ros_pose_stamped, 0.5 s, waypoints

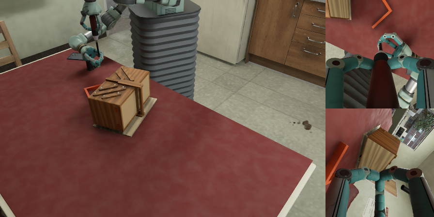R 466 164 127, -39 90 -19, -8 18 98, 0, tips 0 -8 131, 7 3 132, -7 4 132. L 458 156 312, 0 1 -100, 100 -9 0, 26, tips 0 23 132, 18 -9 132, -17 -9 132. Base. Camera 634 1547 835, -29 -74 -61, -93 37 -1
right_pose: {position: {x: 0.4657, y: 0.1643, z: 0.1270}, orientation: {x: 0.159, y: -0.756, z: -0.622, w: 0.129}}
right_gripper: {position: 0.0000}
right_thumb: {thumb_x: 0.0000, thumb_y: -0.0082, thumb_z: 0.1315}
right_index: {index_x: 0.0071, index_y: 0.0032, index_z: 0.1319}
right_middle: {middle_x: -0.0067, middle_y: 0.0040, middle_z: 0.1319}
left_pose: {position: {x: 0.4584, y: 0.1558, z: 0.3121}, orientation: {x: -0.739, y: -0.674, z: -0.004, w: 0.001}}
left_gripper: {position: 0.0255}
left_thumb: {thumb_x: 0.0000, thumb_y: 0.0227, thumb_z: 0.1318}
left_index: {index_x: 0.0180, index_y: -0.0094, index_z: 0.1317}
left_middle: {middle_x: -0.0173, middle_y: -0.0085, middle_z: 0.1317}
base: {forward: 0.0000, left: 0.0000, turn_left: 0.000}

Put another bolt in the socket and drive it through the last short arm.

right_pose: {position: {x: 0.4656, y: 0.1643, z: 0.1270}, orientation: {x: 0.159, y: -0.756, z: -0.622, w: 0.129}}
right_thumb: {thumb_x: 0.0000, thumb_y: -0.0070, thumb_z: 0.1309}
right_index: {index_x: 0.0033, index_y: 0.0018, index_z: 0.1294}
right_middle: {middle_x: -0.0030, middle_y: 0.0021, middle_z: 0.1296}
left_pose: {position: {x: 0.4618, y: 0.1620, z: 0.2991}, orientation: {x: -0.806, y: -0.591, z: -0.006, w: 0.002}}
left_gripper: {position: 0.0110}
left_thumb: {thumb_x: 0.0000, thumb_y: 0.0078, thumb_z: 0.1217}
left_index: {index_x: 0.0000, index_y: 0.0017, index_z: 0.1176}
left_middle: {middle_x: -0.0004, middle_y: 0.0016, middle_z: 0.1188}
base: {forward: 0.0001, left: 0.0000, turn_left: 0.000}
